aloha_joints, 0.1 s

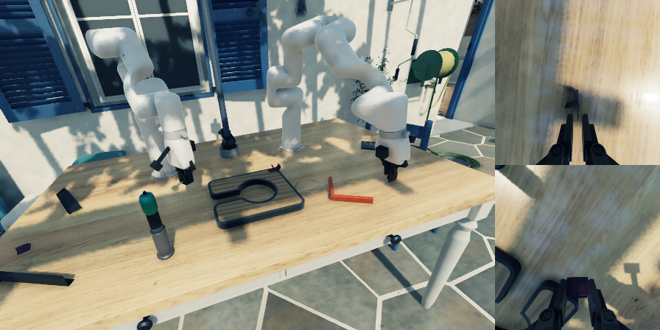R joints 27 -22 -7 161 -5 42 80, 340 -228 106, 0 -1 -100, -83 -57 0, 28. L joints 22 24 -38 124 -1 35 86, 530 493 60, -3 26 -97, 99 13 0, 12. Camera 1072 -184 487, -86 22 -46, 29 95 -8
[0.392, 0.421, -0.657, 2.165, -0.016, 0.613, 1.494, 0.13, 0.475, -0.392, -0.130, 2.808, -0.086, 0.725, 1.388, 0.32]

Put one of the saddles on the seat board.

[0.392, 0.421, -0.657, 2.165, -0.016, 0.613, 1.494, 0.13, 0.493, -0.388, 0.008, 2.819, -0.003, 0.715, 1.744, 0.00]
